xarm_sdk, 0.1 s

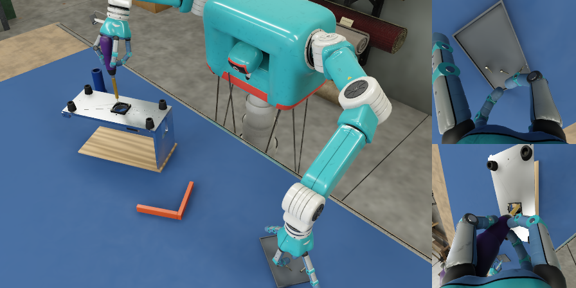R 542 -144 309, 40 11 -91, -81 51 -29, 23, tips 0 -22 121, 16 0 118, 0 15 118, -20 0 120. L 536 541 46, -1 0 -100, -97 25 1, 8, tips 0 11 111, 96 0 109, 0 -11 111, -96 0 109. Base. Camera 1054 800 910, -53 -53 -66, -71 70 1
right.set_servo_cartesian([542.0, -144.1, 308.6, -162.3, 17.1, -116.8])
right.set_gripper_position(157)
right.move_thumb(0.0, -21.8, 120.5)
right.move_index(16.2, 0.0, 117.7)
right.move_middle(0.0, 15.0, 118.4)
right.move_ring(-20.2, 0.0, 120.1)
left.set_servo_cartesian([536.0, 541.3, 46.3, 179.7, -0.3, -104.4])
left.set_gripper_position(55)
left.move_thumb(0.0, 10.9, 110.9)
left.move_index(95.9, 0.0, 108.8)
left.move_middle(0.0, -10.6, 110.9)
left.move_ring(-95.9, 0.0, 108.9)
base.move(0.0, 0.0, 0.0)

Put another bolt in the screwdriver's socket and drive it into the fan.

right.set_servo_cartesian([540.9, -146.2, 308.1, -162.2, 17.0, -116.8])
right.set_gripper_position(60)
right.move_thumb(0.0, 3.3, 104.5)
right.move_index(-5.8, -11.0, 103.7)
right.move_middle(-2.0, 0.0, 109.5)
right.move_ring(10.8, -10.0, 97.1)
left.set_servo_cartesian([535.9, 541.3, 46.3, 179.7, -0.3, -104.4])
left.set_gripper_position(56)
left.move_thumb(0.0, 11.0, 111.0)
left.move_index(96.5, 0.0, 108.9)
left.move_middle(0.0, -10.9, 111.0)
left.move_ring(-96.7, 0.0, 108.5)
